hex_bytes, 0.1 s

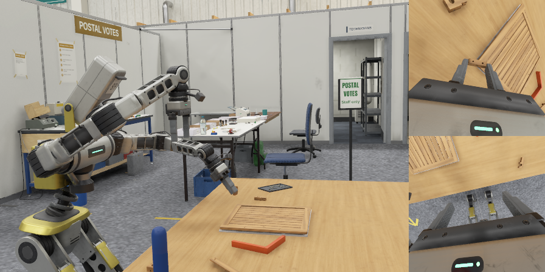R -88 167 1461, 0 100 0, -29 0 -96, 110. L 107 457 1830, 55 81 -21, 20 -37 -91, 40. Base. Camera 529, 0 12 99, 100 4 0

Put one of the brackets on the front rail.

8008008008008008000007EF85B81581183E8D5BA3800800800
